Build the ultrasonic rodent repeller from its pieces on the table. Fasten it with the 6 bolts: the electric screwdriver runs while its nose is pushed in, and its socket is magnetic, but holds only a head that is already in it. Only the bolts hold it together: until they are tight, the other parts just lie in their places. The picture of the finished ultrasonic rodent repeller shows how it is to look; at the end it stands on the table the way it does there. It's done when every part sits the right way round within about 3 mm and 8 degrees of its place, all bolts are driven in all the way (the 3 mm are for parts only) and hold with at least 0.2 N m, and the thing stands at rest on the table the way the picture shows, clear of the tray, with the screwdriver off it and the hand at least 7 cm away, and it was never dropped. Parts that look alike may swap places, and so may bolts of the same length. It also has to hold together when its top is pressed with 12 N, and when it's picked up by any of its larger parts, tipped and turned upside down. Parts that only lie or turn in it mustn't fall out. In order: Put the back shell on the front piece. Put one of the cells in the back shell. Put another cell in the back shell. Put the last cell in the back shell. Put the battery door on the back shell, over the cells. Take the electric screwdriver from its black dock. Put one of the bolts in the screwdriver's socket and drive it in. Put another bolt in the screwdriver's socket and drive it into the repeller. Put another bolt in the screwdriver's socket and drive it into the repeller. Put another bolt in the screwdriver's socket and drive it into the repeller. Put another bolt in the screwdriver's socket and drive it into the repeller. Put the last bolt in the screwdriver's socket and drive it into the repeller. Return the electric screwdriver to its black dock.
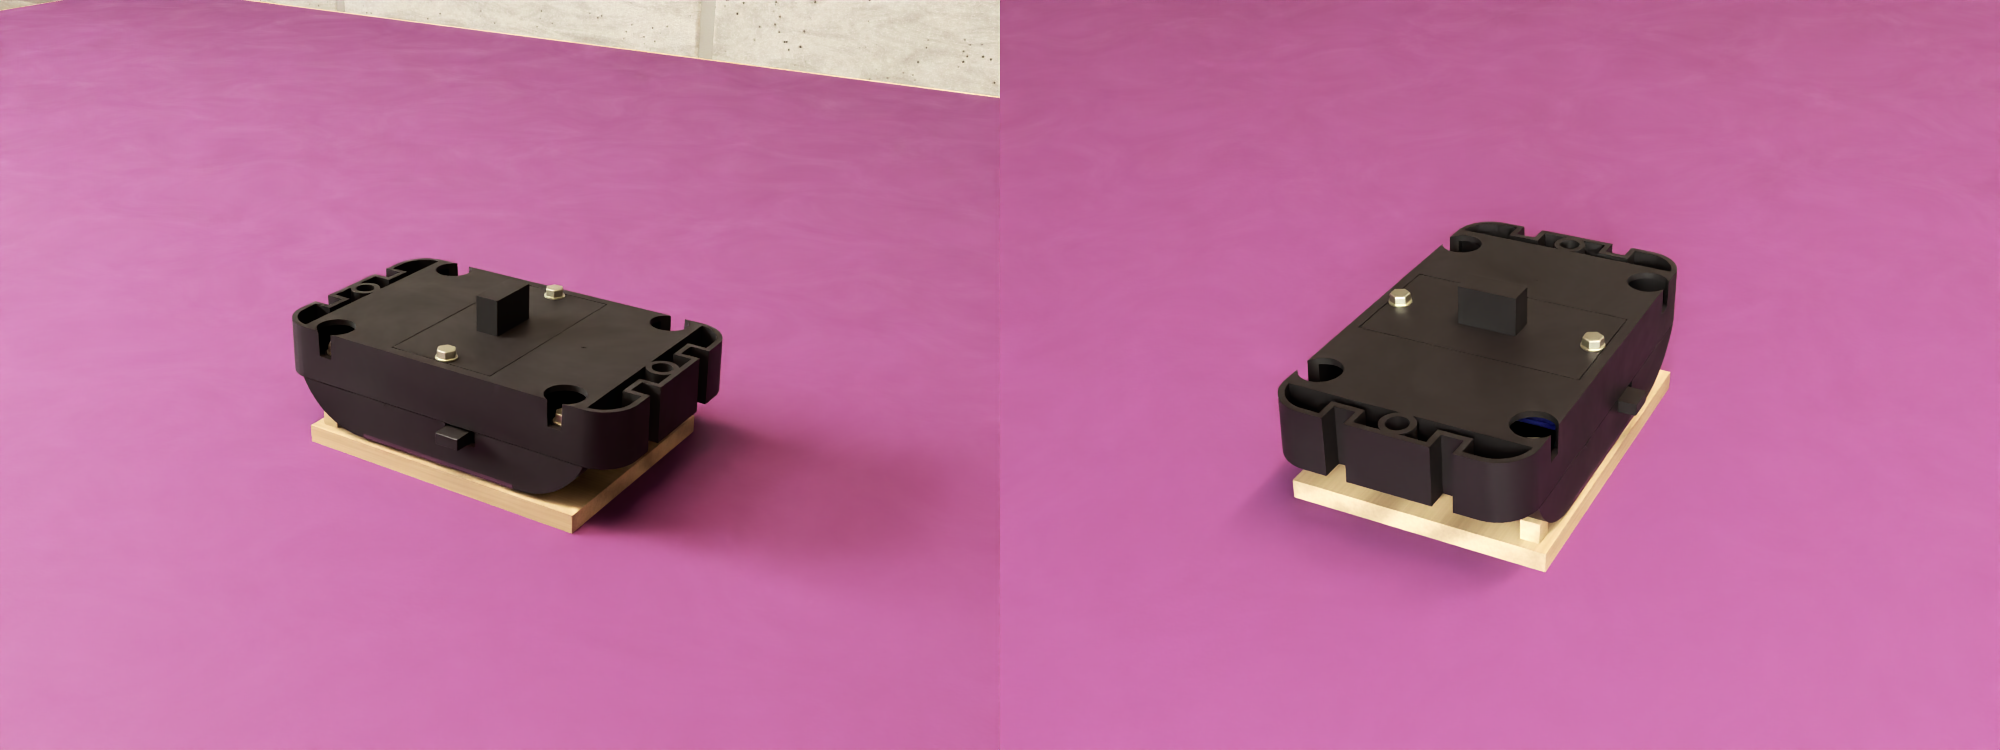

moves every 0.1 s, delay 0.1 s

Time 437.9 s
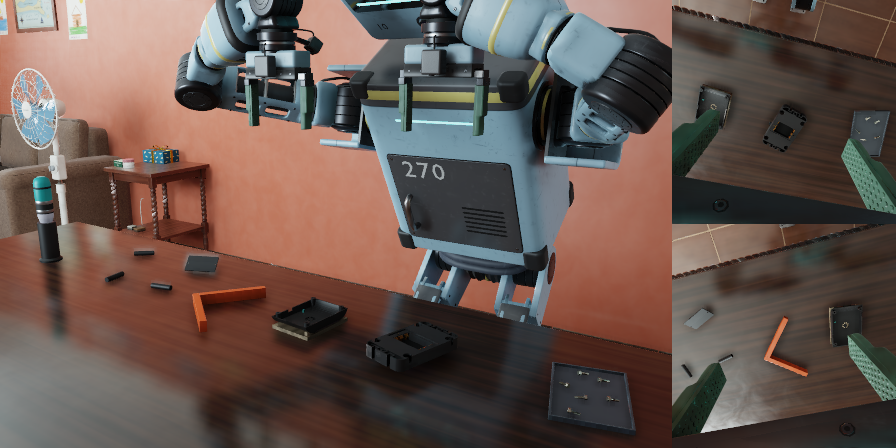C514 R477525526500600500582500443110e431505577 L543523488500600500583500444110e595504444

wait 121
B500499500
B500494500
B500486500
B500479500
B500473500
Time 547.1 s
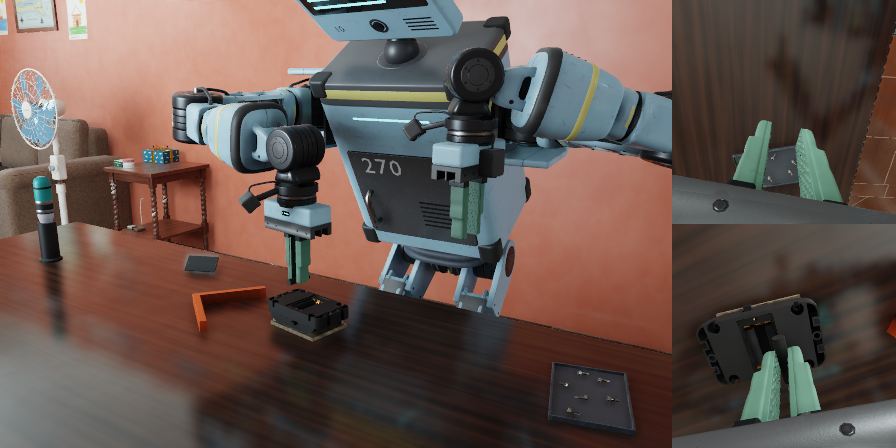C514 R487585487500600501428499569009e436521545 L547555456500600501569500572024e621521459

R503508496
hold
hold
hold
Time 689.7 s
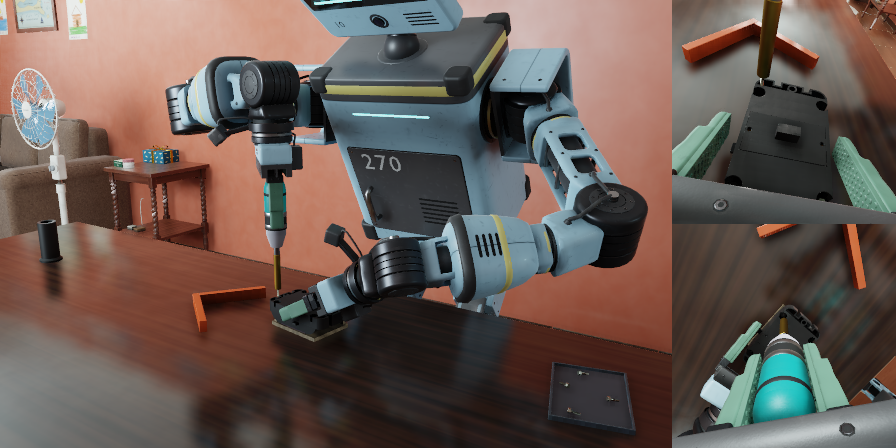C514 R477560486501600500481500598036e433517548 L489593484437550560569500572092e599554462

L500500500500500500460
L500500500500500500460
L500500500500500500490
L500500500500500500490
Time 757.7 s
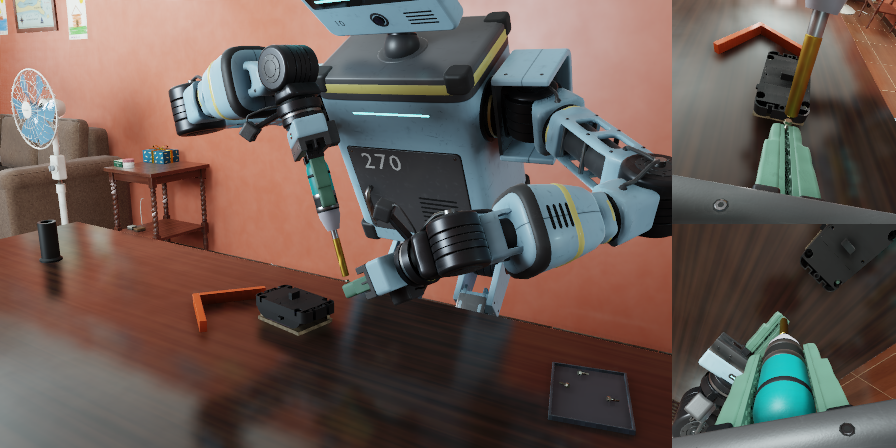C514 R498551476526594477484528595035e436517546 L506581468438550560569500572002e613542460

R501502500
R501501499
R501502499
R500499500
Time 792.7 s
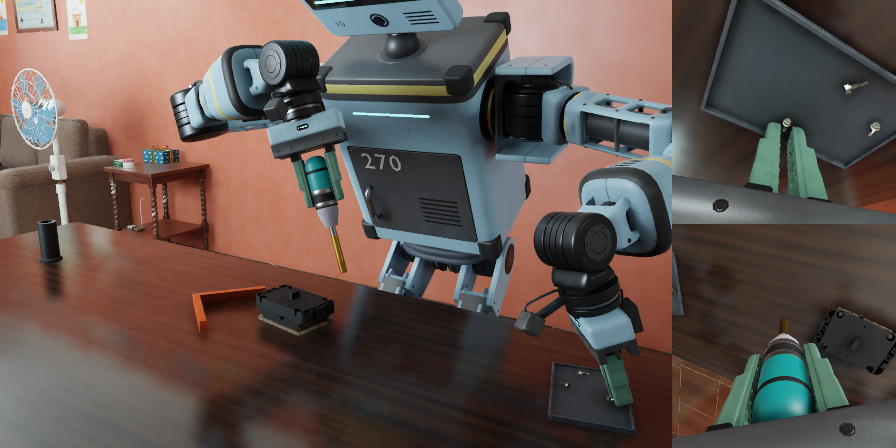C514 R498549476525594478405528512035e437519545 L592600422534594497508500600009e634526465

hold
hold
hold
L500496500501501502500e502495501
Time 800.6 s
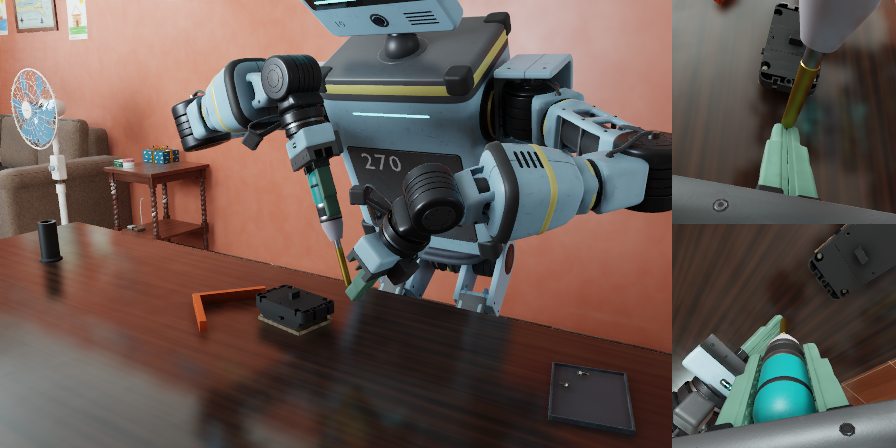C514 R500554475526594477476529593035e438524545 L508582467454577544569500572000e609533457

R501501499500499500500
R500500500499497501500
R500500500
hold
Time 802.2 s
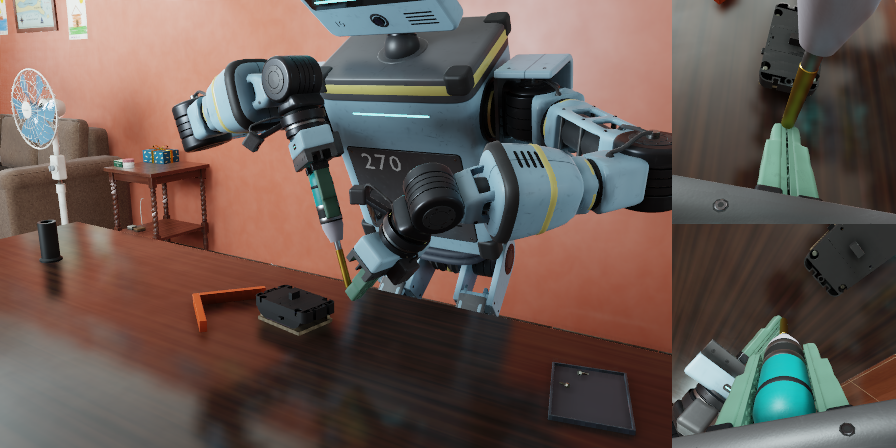C514 R500554475526594477478529593035e438524544 L508582467454577544569500572000e609533457

L500500500500500500512
hold
R500499500
R499496501 L500500500500500500540
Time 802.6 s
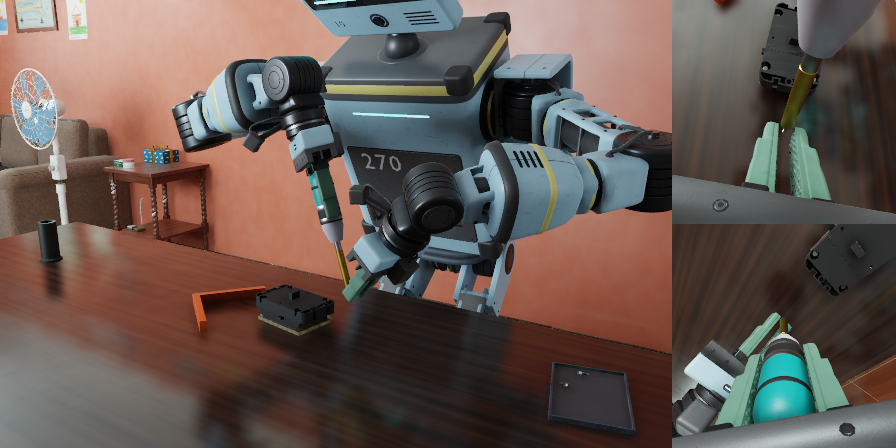C514 R500555475526594477478529593035e438524544 L508582467454577544569500572012e609533457

R496489504502500502500 L500500500500500500540
R491485511505501504500 L500500501500500500540
R484488522507502507500 L500500501500500500540
R477495532509502509500 L498501502501500501540
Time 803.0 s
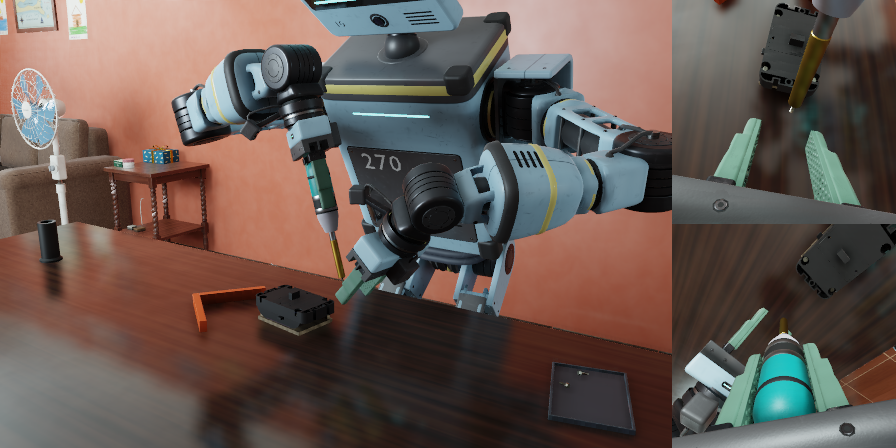C514 R497551478522596482478523595035e438521544 L508582467454577544569500572049e609533457

R475502537509502509500 L492502507503500503536
R476507538509502509500 L484503514505500506500
R477510538510502509500e484491515 L477504521508500509500
R479511534509502509500e486486515 L473506526510499510500
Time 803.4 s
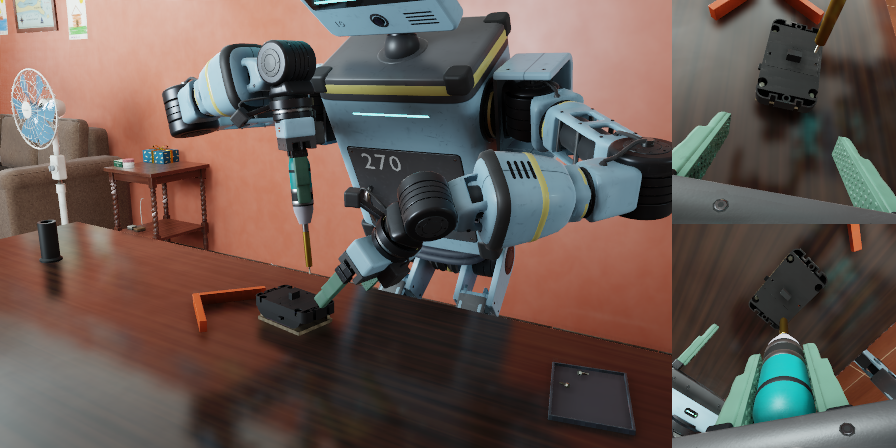C514 R487552494508599494479508597035e432518550 L503583471449571548569501572092e607536457

R485514524 L471507528511499511500
R492514512502501502500 L471507526510500511500
R497514505 L474515525508500509500
R499507501500500500500 L476516522505499507500
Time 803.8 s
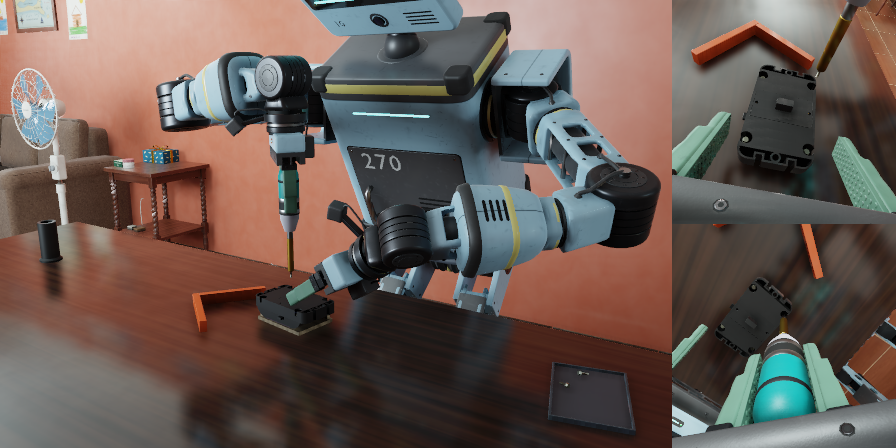C514 R481558503501600501481500598035e427516555 L491586483439555558569500573092e601546459

R500503500 L482515516
L488512511
L493509506500500500500
L496506503
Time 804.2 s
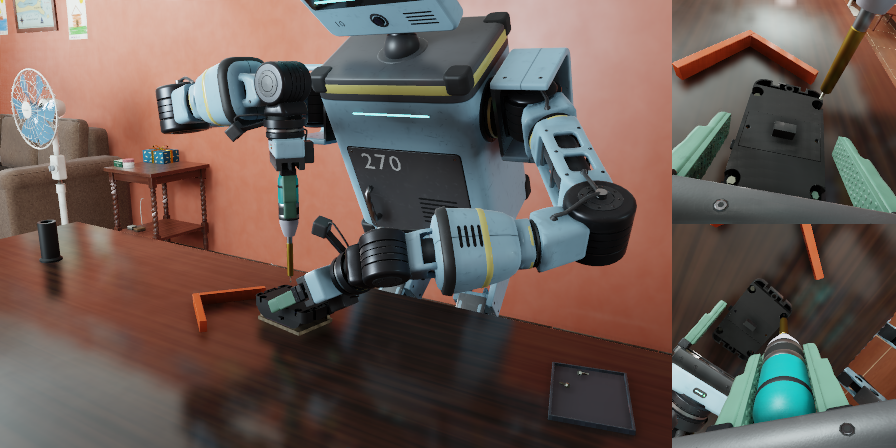C514 R481560503501600500481500598035e426518555 L484592490437550559568500573092e595553462

L498502502
hold
hold
L500500500500500500460
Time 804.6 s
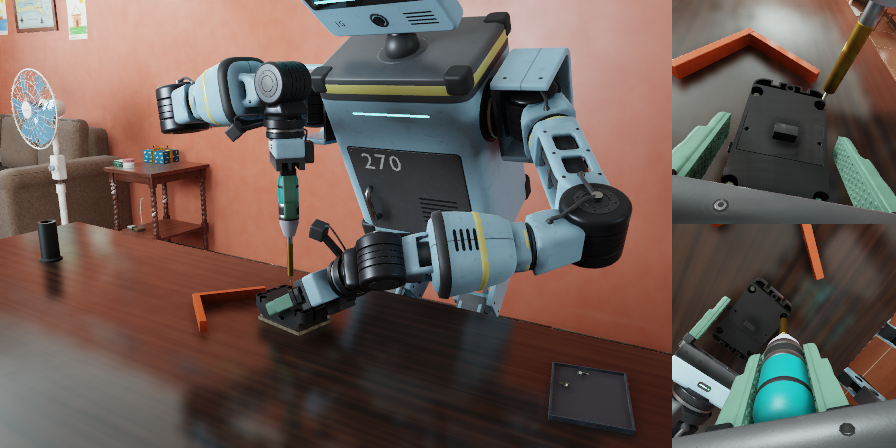C514 R481560503501600500481500598035e426518555 L483593490437550559568500573092e594554462

L500500500500500500460
L500500500500500500460
L500500500500500500490
L500500500500500500490
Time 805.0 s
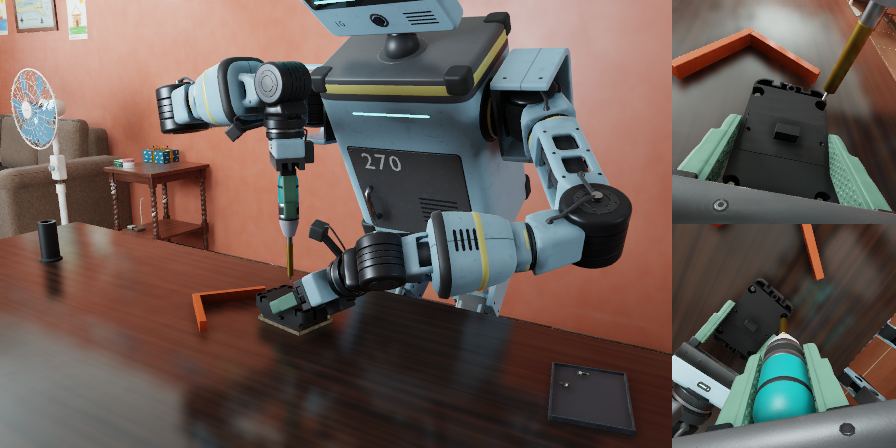C514 R481560503501600500481500598035e426518555 L483593490437550559568500573074e594554462

L500500500500500500490
hold
hold
hold
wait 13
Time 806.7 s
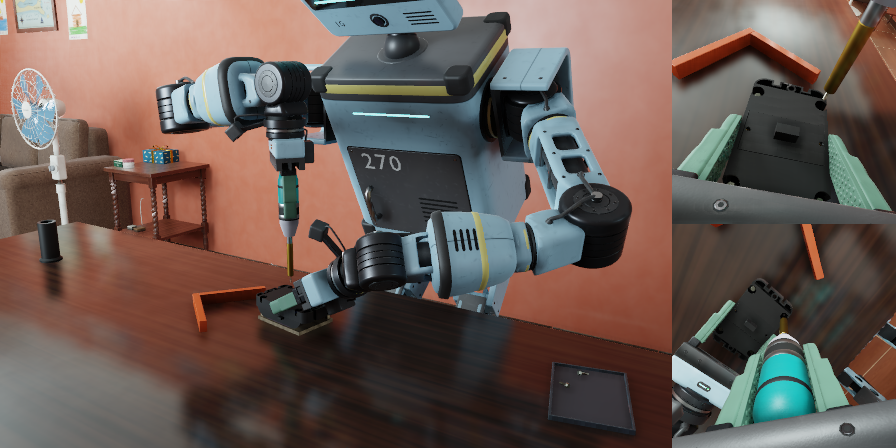C514 R481560503501600500481500598035e426518555 L483593490437550559568500573074e594554462

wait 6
R500500500
R501502500
R501504500501500499500
R500504500
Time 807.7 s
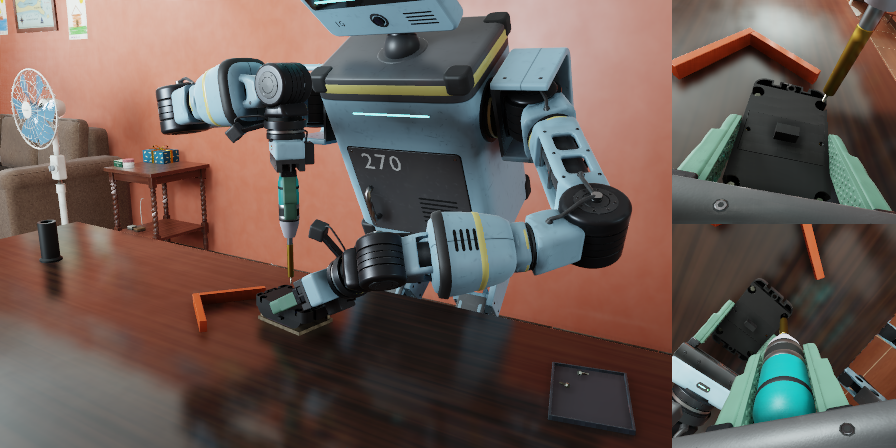C514 R482560503502600500481500598035e426518555 L483593490437550559568500573074e594554462

R500504500500500500500
R500504500
R500503500
R500503500
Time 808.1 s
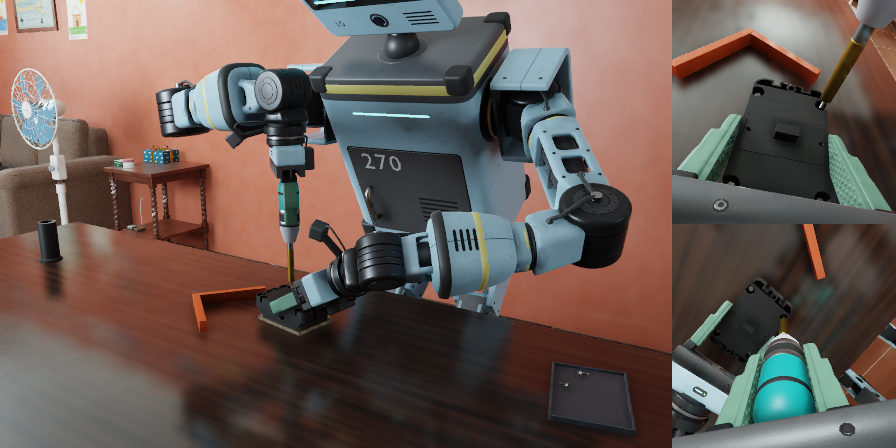C514 R482563503502600501481500598035e426519555 L483593490437550559568500573074e594554462

R500503501
R500503501
R500502500
R500502500
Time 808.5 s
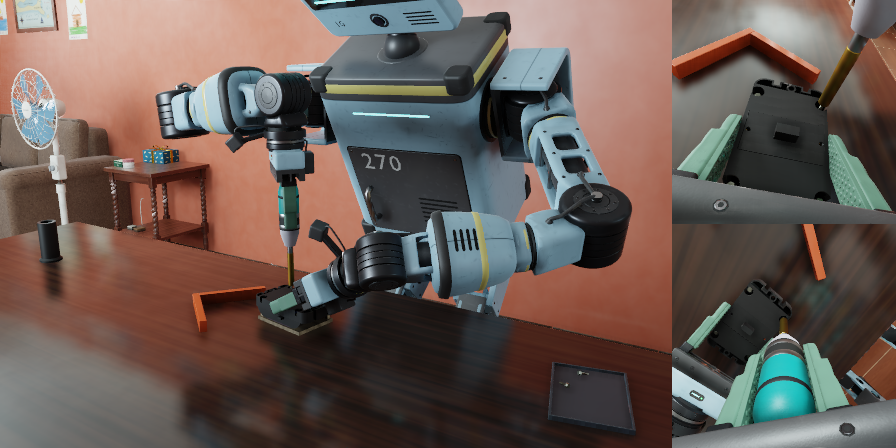C514 R481564503502600501481500598035e426520556 L483593490437550559568500573074e594554462

R500499500
hold
hold
hold
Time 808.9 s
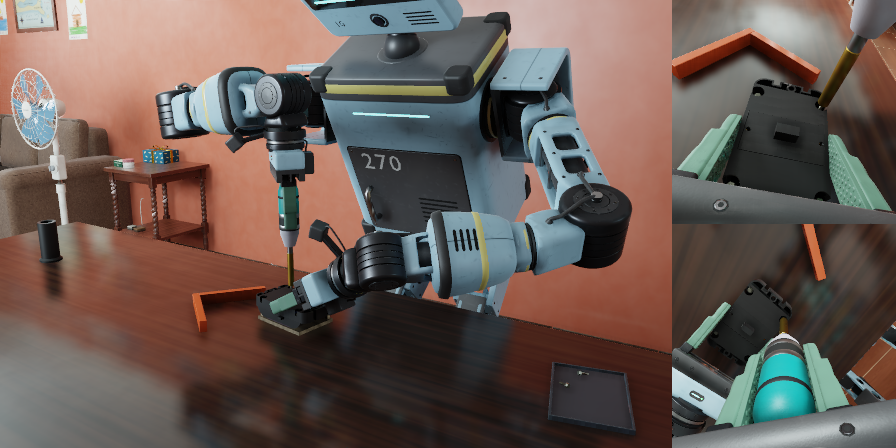C514 R481564503502600501481500598035e426520556 L483593490437550559568500573074e594554462

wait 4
R501500500
hold
R501500499
R501500499
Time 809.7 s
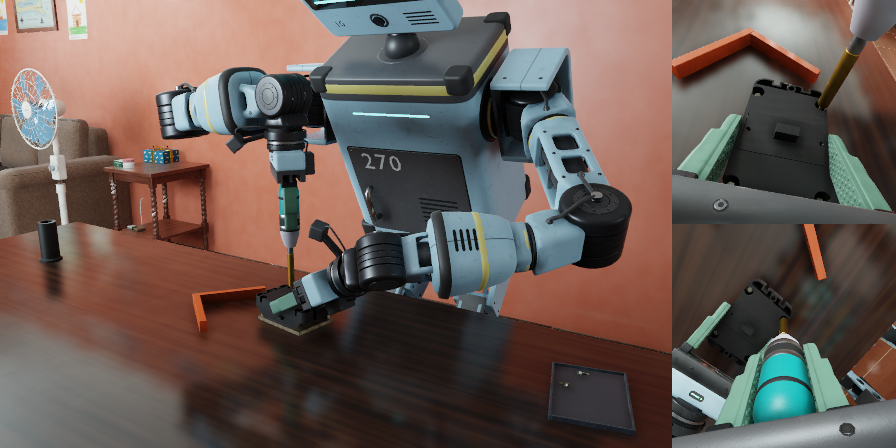C514 R482564503502600501481500598035e426520556 L483593490437550559568500573074e594554462

R501501499
hold
R500500499
R500500499
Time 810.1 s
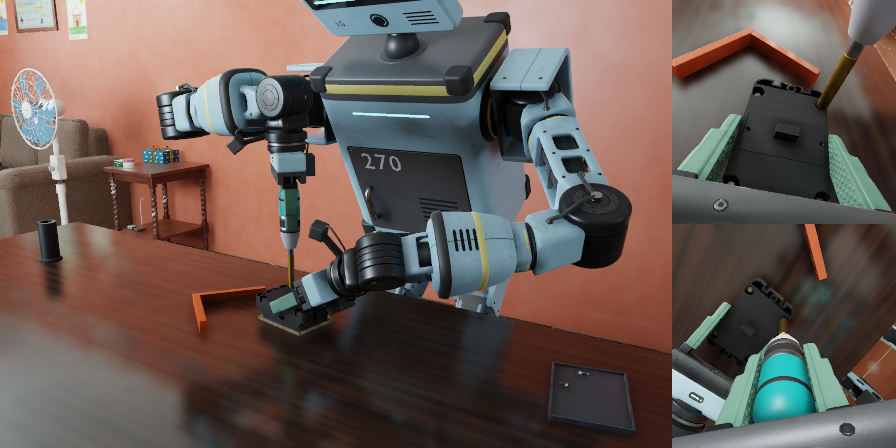C514 R482565502501600501481499598035e427521555 L483593490437550559568500573074e594554462

R500500500
R500500501
hold
R500501501
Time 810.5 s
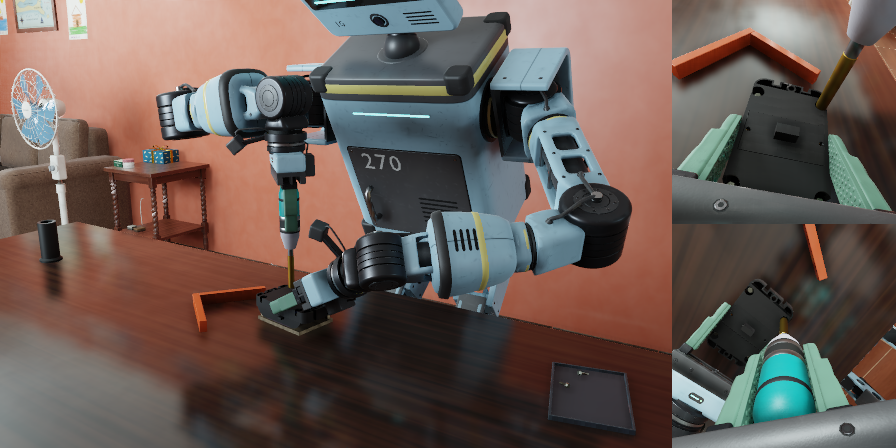C514 R482565503502600501481500598035e426521555 L483593490437550559568500573074e594554462

hold
hold
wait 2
Re501513499
hold
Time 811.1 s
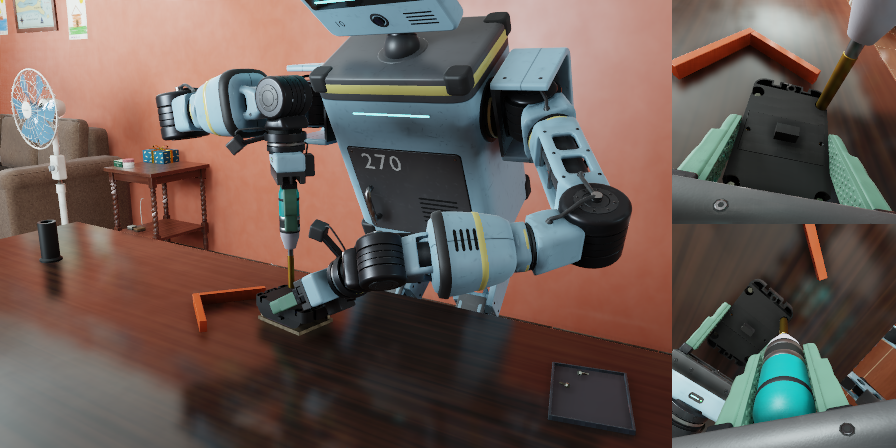C514 R482565503502600500481500598035e426521556 L483593490437550559568500573074e594554462

R500501500
R500501500
R500503500
R501504500
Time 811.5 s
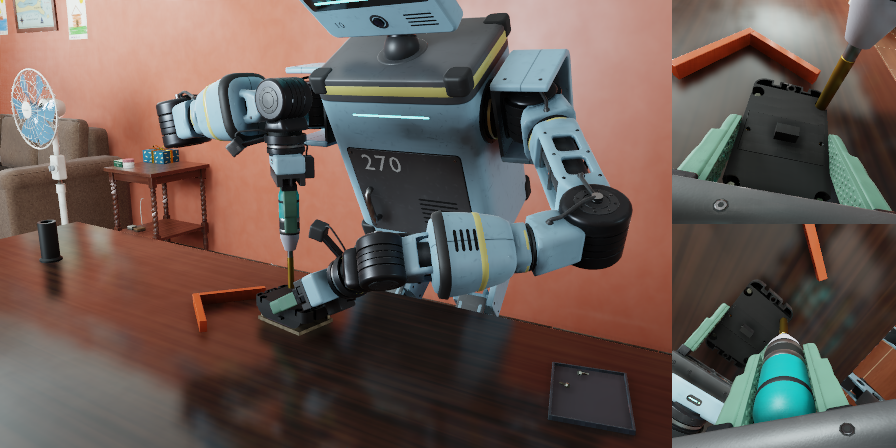C514 R481566503502600501481500598035e426524555 L483593490437550559568500573074e594554462

R501505500
hold
hold
R500504500
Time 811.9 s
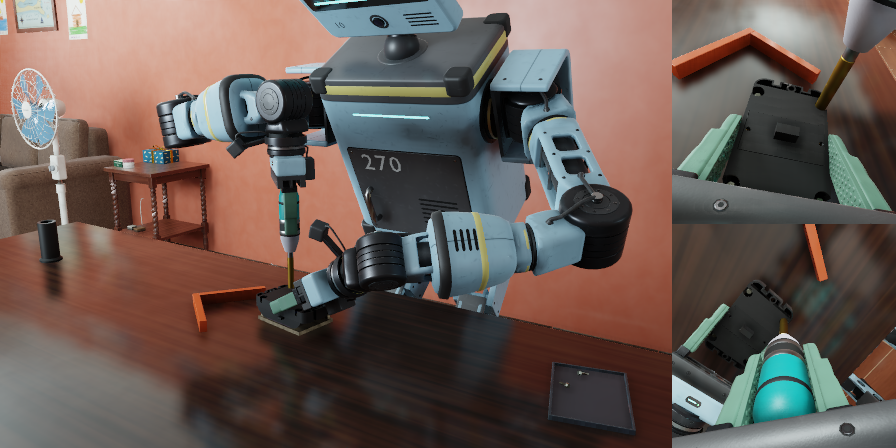C514 R482567503501600501481500598035e427525555 L483593490437550559568500573074e594554462

hold
R501504500
R501504500
hold
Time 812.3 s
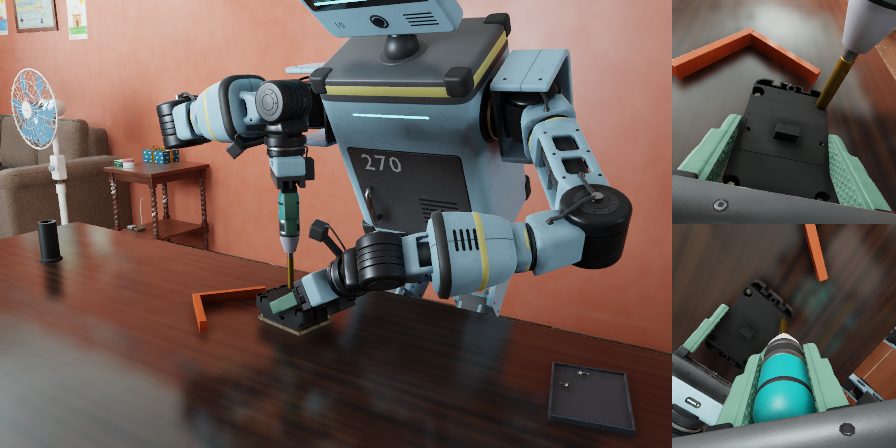C514 R481567503501600501481500598035e426525555 L483593490437550559568500573074e594554462

R500504500
R500505500
hold
hold
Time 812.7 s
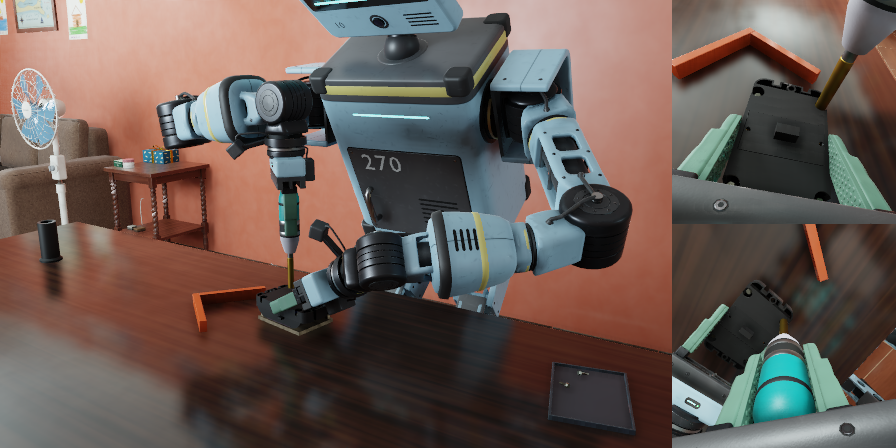C514 R481567503501600501481500598035e426525555 L483593490437550559568500573074e594554462

hold
hold
R501504500
R501505500
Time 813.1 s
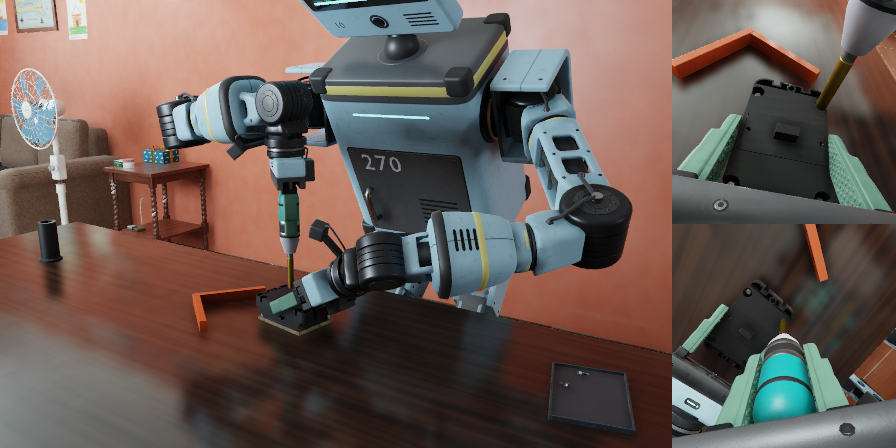C514 R481567503501600501481500598035e426525555 L483593490437550559568500573074e594554462

hold
hold
hold
hold
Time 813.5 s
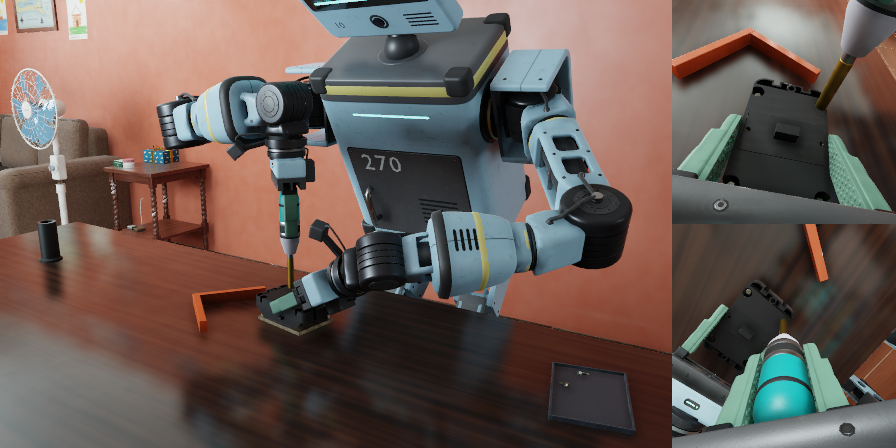C514 R482568503501600501481500598035e427525555 L483593490437550559568500573074e594554462

hold
hold
R500505500
hold
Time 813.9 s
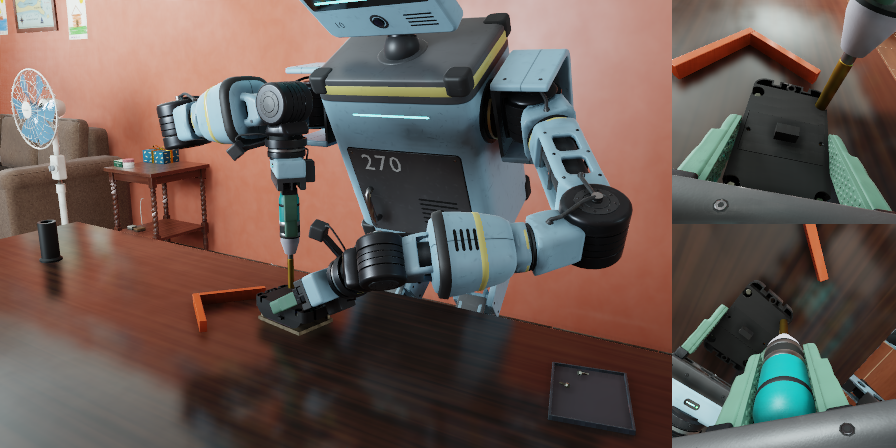C514 R482568503501600501481499598035e427525555 L483593490437550559568500573074e594554462

hold
hold
hold
hold
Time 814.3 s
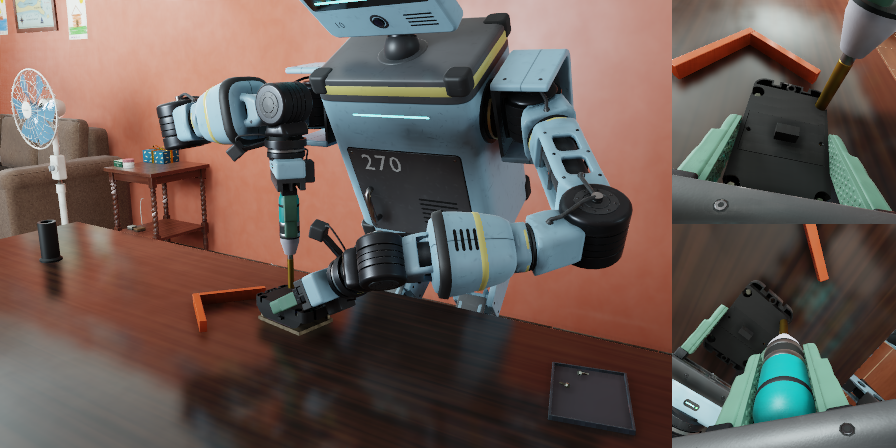C514 R481568503501600501480500598035e426525555 L483593490437550559568500573074e594554462

hold
R501505500
hold
hold
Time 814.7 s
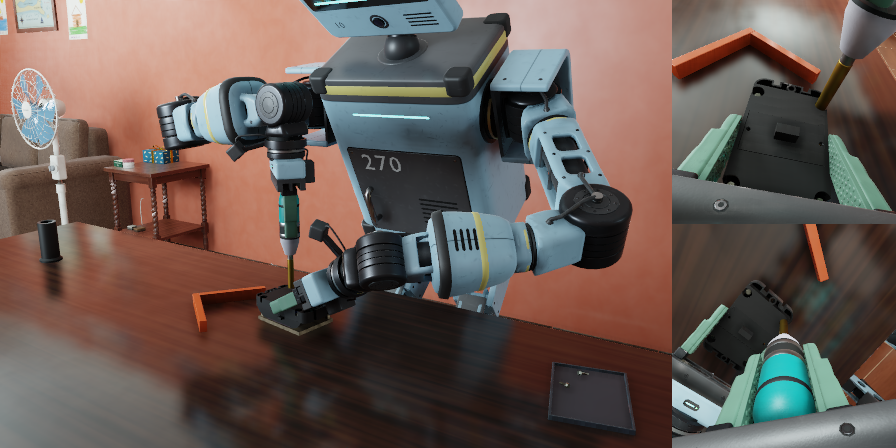C514 R482568503501600501481500598035e427525555 L483593490437550559568500573074e594554462

hold
hold
hold
hold
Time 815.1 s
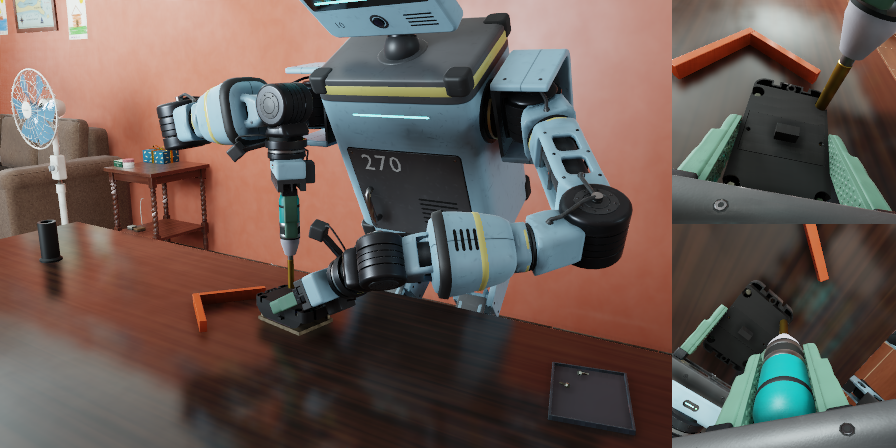C514 R482568503501600501481499598035e427525555 L483593490437550559568500573074e594554462

hold
R500505500
hold
hold
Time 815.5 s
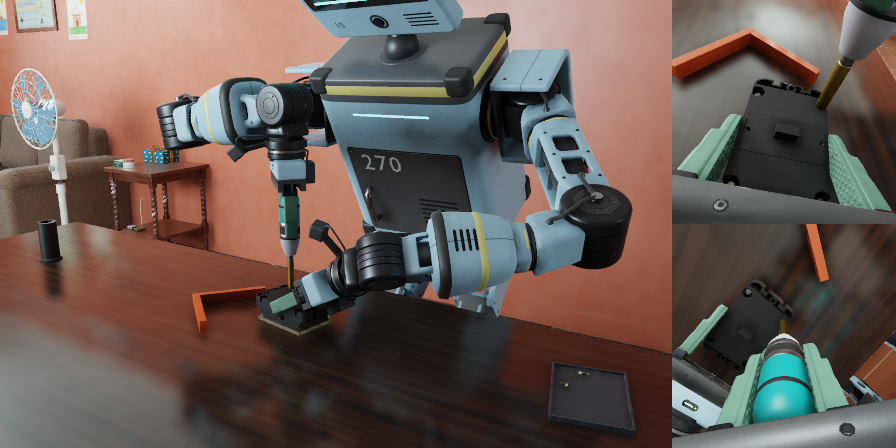C514 R482568503501600501480500598035e426526556 L483593490437550559568500573074e594554462

hold
hold
hold
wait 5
Re508536499
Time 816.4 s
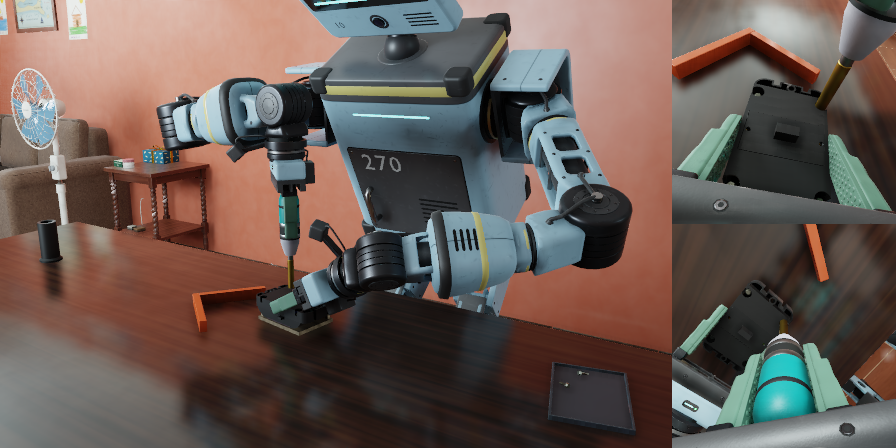C514 R482568503502600501480500598035e426526555 L483593490437550559568500573074e594554462

R501504500500499499500
R500503500500497499500e502511501 L500502500
R500501500500495499500e497493502 L500503500
R500499500
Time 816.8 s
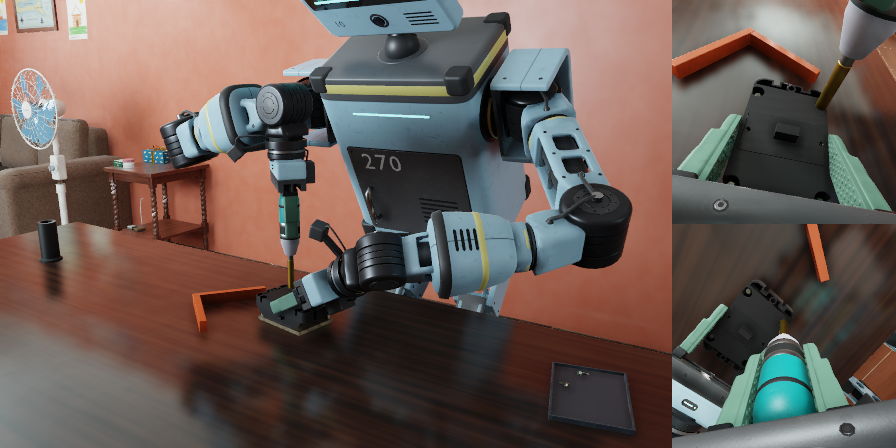C514 R482568503501600501478500598035e428533555 L483593490437550559568500573074e594554462

R500497500e497490501
R500495500e497487501
R500491500e497485500
R500485500e498479499
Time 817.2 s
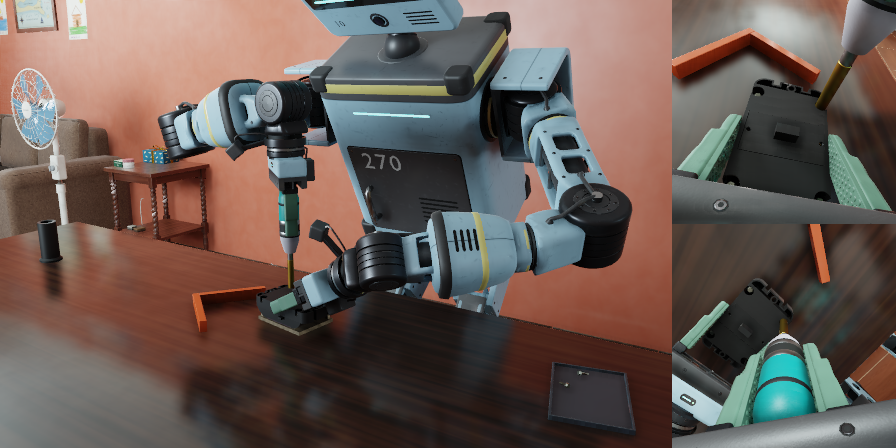C514 R481567503502600501476500597035e427529555 L483593490437550559568500573074e594554463

R500483500e498476500
R500483499e498478500 L500501500
R500487500 L500500500
Re500492501
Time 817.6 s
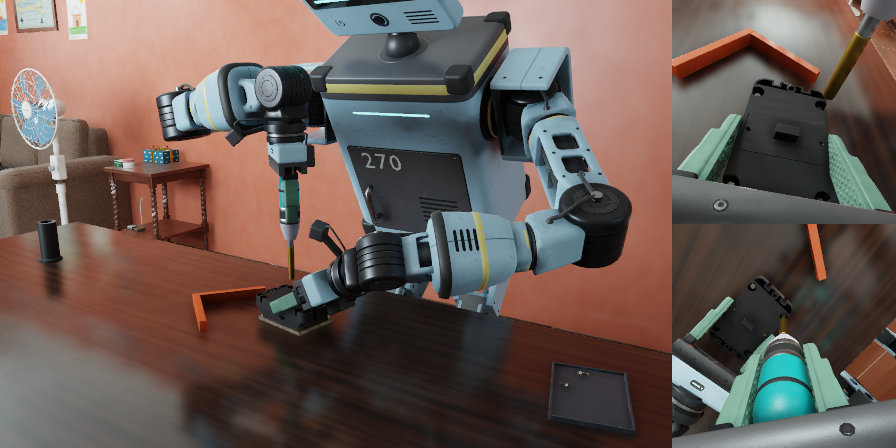C514 R482561503502600501475500597035e426520555 L483593490437550559568500573074e594554462

hold
hold
hold
R500498500
